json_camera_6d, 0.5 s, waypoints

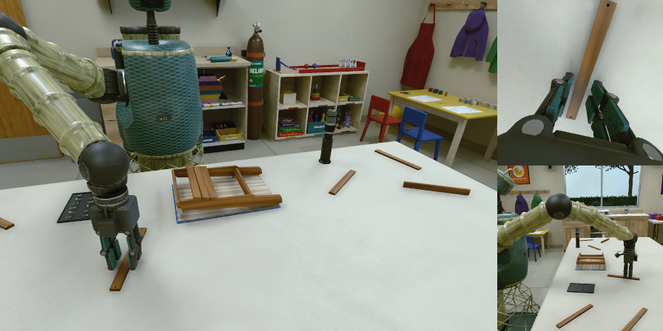R -278 204 675, -2 89 45, 100 1 3, 34. Base. Camera 517, 2 -89 -45
{"arm": {"position": [-0.278, 0.204, 0.675], "rotation": [-0.024, -0.446, 0.895, 0.999, 0.010, 0.032], "gripper": 0.034}, "base": [0.000, 0.000, 0.000]}

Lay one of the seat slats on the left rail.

{"arm": {"position": [-0.279, 0.211, 0.679], "rotation": [-0.024, -0.446, 0.895, 0.999, 0.010, 0.032], "gripper": 0.034}, "base": [0.000, 0.000, 0.000]}
